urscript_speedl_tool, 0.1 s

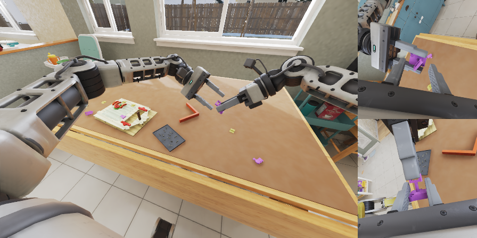R 150 252 344, -75 65 13, 44 34 83, 31. L 131 236 361, 74 40 -54, -52 85 -8, 49. Base. Head 20 42. Camera 469, 0 67 74, 100 0 0

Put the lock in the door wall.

speedl(in_tool([0.000, 0.000, 0.000, 0.00, 0.00, 0.00]), a=5) # right
rq_move(206) # right
speedl(in_tool([-0.001, 0.007, 0.056, 0.00, 0.00, 0.00]), a=5) # left
rq_move(141) # left
set_base([0.000, 0.000, 0.00])
set_head([0.00, 0.00])
